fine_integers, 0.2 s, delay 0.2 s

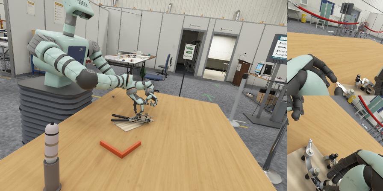R 565 -58 51, 0 0 -100, 91 -41 0, 13, tips 13 26 104, 20 52 106, 5 53 105. L 615 40 74, -22 -84 -50, -97 25 0, 4, tips 14 -27 91, 15 -52 92, 5 -36 62. Base. Camera 739 -945 449, -16 94 -30, 97 21 14
56520,-5846,5113,26402,16980,-31,1345,1314,2635,10446,1962,5204,10567,525,5276,10534,61503,4031,7351,13406,-17386,7759,443,1434,-2712,9082,1493,-5215,9168,525,-3613,6192,0,0,0

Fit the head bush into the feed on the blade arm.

56550,-5899,6216,26404,16978,-31,1377,1317,2609,10451,1960,5212,10567,524,5276,10536,61507,4041,7337,13407,-17386,7757,453,1438,-2703,9084,1490,-5223,9169,519,-3628,6171,-5,-11,-2
